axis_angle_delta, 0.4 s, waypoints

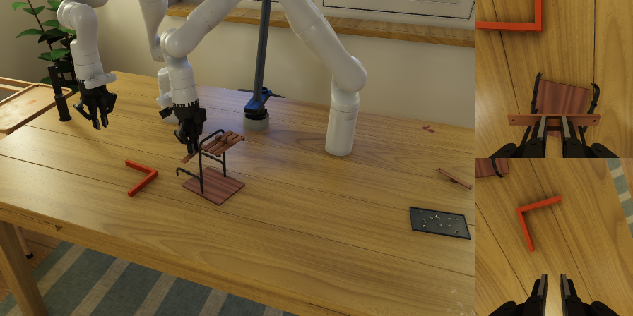R 471 -340 201, 1 0 -100, 91 -42 1, 17. L 405 -66 135, 7 12 -99, -99 10 -6, 17. Camera 1344 449 814, -77 -30 -57, -36 93 -1

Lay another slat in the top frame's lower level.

right position: 0.0 0.0 0.0
left position: -1.1 1.2 -2.1; rotation: 0.43 0.19 -0.88 12.2; gripper: 0.0
